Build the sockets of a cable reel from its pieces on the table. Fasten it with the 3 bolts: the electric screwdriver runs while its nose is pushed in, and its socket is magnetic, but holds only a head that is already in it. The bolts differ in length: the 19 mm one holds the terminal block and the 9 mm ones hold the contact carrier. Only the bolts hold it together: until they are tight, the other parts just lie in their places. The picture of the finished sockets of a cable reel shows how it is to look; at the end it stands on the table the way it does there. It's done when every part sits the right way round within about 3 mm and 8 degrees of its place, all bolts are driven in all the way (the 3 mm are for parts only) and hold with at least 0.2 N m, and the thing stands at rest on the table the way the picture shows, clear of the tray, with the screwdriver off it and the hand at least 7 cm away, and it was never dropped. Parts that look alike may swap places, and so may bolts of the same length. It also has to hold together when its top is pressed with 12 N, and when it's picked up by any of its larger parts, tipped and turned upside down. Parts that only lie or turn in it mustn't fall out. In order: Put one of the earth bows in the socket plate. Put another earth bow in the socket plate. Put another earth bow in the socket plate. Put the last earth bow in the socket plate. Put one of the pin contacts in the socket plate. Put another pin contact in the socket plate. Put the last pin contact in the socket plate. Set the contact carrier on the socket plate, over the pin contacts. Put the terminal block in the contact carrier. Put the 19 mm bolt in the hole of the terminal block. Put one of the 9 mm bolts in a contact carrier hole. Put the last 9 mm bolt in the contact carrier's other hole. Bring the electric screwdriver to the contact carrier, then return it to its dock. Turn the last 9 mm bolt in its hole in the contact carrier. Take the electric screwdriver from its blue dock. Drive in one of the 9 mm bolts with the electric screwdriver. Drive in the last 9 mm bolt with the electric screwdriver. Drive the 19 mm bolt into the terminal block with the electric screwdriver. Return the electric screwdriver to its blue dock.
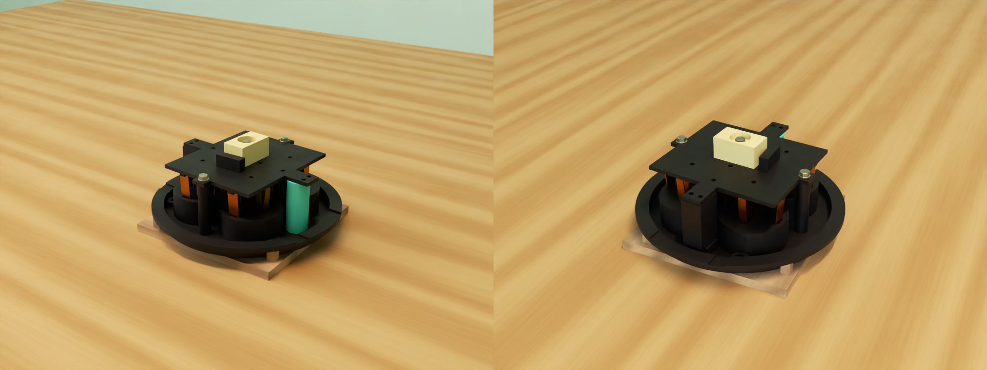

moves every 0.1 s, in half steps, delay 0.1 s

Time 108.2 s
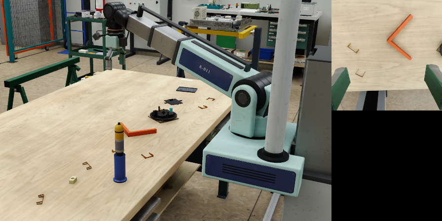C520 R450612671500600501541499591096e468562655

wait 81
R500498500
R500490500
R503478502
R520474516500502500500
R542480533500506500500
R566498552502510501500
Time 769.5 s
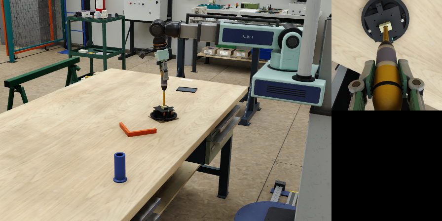C520 R501635725515599507473497596030e517579718

hold
R500508500
R500510500
hold
hold
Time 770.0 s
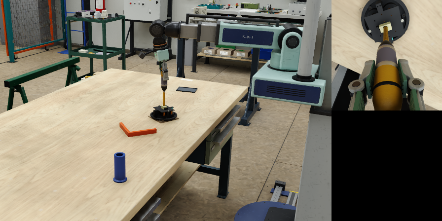C520 R501635725515599507473497596030e517580718

hold
hold
R502510501
hold
hold
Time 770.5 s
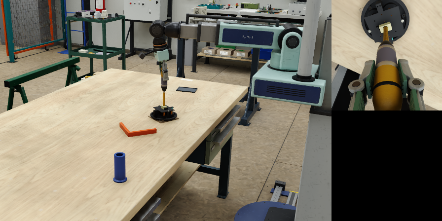C520 R501635725515599507473498596030e517580718

R500510500
hold
hold
hold
hold
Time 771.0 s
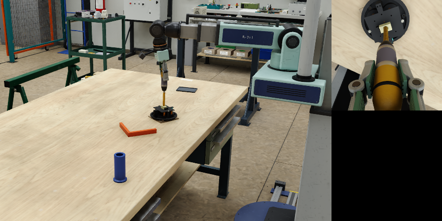C520 R501635725515599507473497596030e517580718

R500510500
hold
hold
hold
R500510500
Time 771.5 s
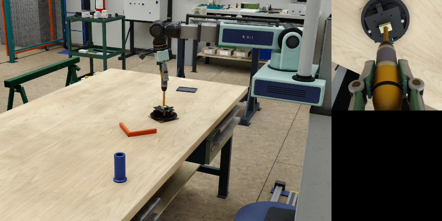C520 R501635725515599507473497596030e517580718

hold
hold
hold
hold
hold
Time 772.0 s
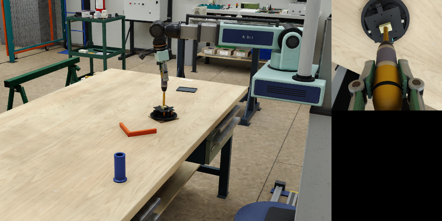C520 R501636725515599507473497596030e517580718

hold
hold
hold
hold
R500510500
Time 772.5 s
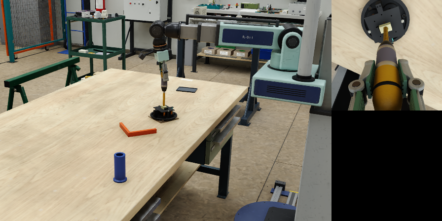C520 R501636725515599507473497596030e517580718

hold
hold
hold
hold
hold
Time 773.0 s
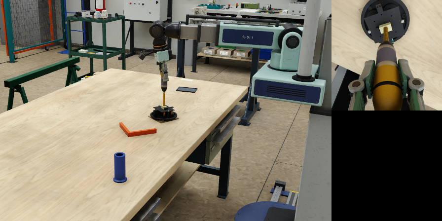C520 R501636725515599507473497596030e517580718

hold
hold
hold
hold
hold
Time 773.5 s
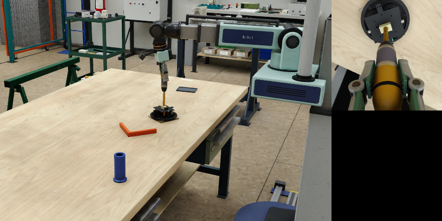C520 R501636725515599507473497596030e517580718

hold
R501504498
R502500497503500502500
R506498482513500506500
R510502467524500509500
R513506454534500512500
R514510450537500511500
